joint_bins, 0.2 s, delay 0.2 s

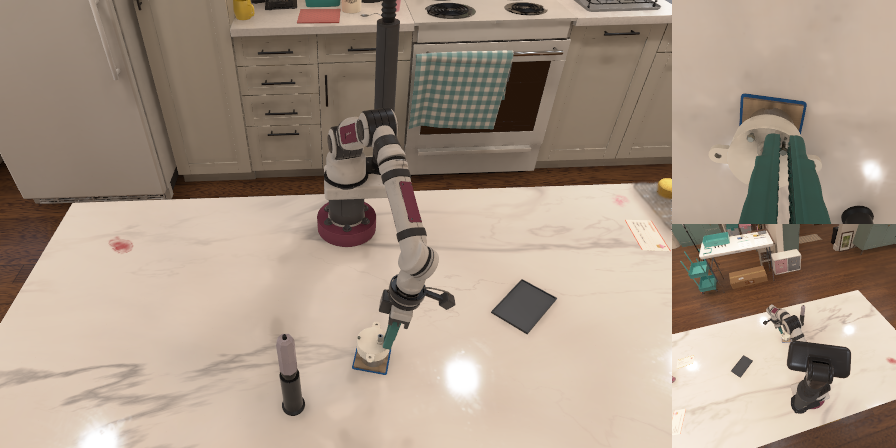R joints -12 49 75 -30 71 101, 475 66 90, -3 -17 -98, 98 -21 0, 6. Camera 1133 -48 964, -77 1 -64, 3 100 -2

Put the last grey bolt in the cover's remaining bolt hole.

128 129 128 128 126 129 0
